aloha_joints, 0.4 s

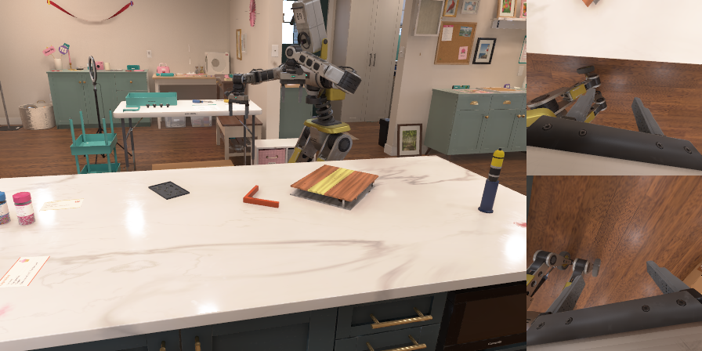R joints 54 70 -58 122 -101 93 21, 359 -296 124, 1 0 -100, 45 -90 0, 110. L joints 92 63 -65 125 -73 111 -49, 330 246 293, 1 0 -100, 91 -41 1, 66. Torso joints 385. Base. Camera 1261 1760 559, -44 -83 -34, -89 46 2
[1.607, 1.105, -1.137, 2.179, -1.280, 1.938, -0.856, 0.60, 0.936, 1.226, -1.016, 2.124, -1.771, 1.630, 0.371, 1.00, 0.385, 0.000, 0.000, 0.000]

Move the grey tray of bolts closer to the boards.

[1.603, 1.167, -1.123, 2.208, -1.262, 1.939, -0.845, 0.60, 0.961, 1.144, -1.026, 2.081, -1.788, 1.673, 0.363, 1.00, 0.385, 0.032, 0.000, 0.002]
